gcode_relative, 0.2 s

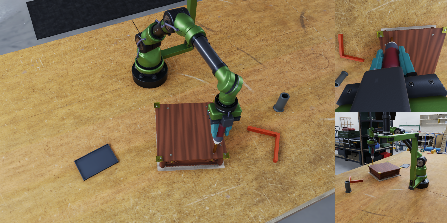R 532 42 240, 10 -3 -99, -24 -97 1, 33. Camera 943 -341 1097, -53 24 -81, 41 91 1

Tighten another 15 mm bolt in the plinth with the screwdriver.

G91 G1 X0.1 Y-0.2 Z-0.4 A0.0 B0.0 C0.0 S24.5
